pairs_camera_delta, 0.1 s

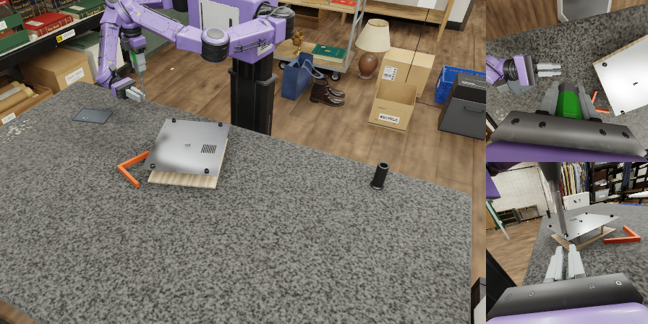R -426 -268 1534, 80 47 -38, -60 51 -62, 12. L -398 -367 1421, 0 75 66, 68 48 -55, 33. Base. Camera 919, 1 -76 -65

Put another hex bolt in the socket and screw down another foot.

R: position x=-22 y=-11 z=+12 rotation rx=+0.0 ry=-0.4 rz=+0.0 | L: position x=+38 y=+15 z=-22 rotation rx=+0.1 ry=+0.1 rz=-0.1 grip=-10 | base forward=+0 left=+0 turn_left=+0.0
